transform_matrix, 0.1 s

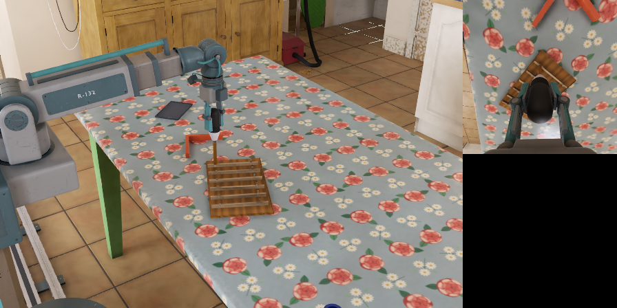R 597 -67 164, 0 0 -100, 96 27 0, 36. Base. Camera -124 -1386 914, 44 75 -50, 86 -52 -2
matrix: -0.266 0.964 -0.003 0.597 0.964 0.266 0.004 -0.067 0.005 -0.001 -1.000 0.164; gripper: 0.036
base: 0.000 0.000 0.000

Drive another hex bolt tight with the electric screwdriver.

matrix: -0.266 0.964 0.002 0.597 0.964 0.266 0.006 -0.067 0.005 0.004 -1.000 0.162; gripper: 0.020
